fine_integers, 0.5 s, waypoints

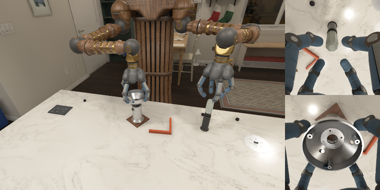R 646 -17 956, 0 0 -100, 44 90 0, 124, tips 0 -73 179, 72 -2 179, 0 70 179, -71 -2 179. L 666 403 1004, 0 0 -100, 0 100 0, 61, tips 0 40 179, 40 0 179, 0 -40 179, -40 0 179. Base. Camera 1384 189 1434, -83 -18 -53, -19 98 -5
64573,-1659,95604,7154,30543,24,12359,0,-7290,17883,7239,-213,17888,-4,7030,17893,-7067,-180,17885,66596,40306,100391,-19,-31387,28,6111,0,4038,17878,4035,0,17870,0,-4032,17870,-4033,1,17870,0,0,0

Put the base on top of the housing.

64506,-1562,93961,7154,30543,27,10867,0,-5411,17681,4755,-420,17585,-4,4929,17593,-4767,-380,17585,66600,40314,100387,-18,-31387,18,6128,0,4047,17874,4088,0,17861,0,-4086,17861,-4087,1,17861,7,9,2
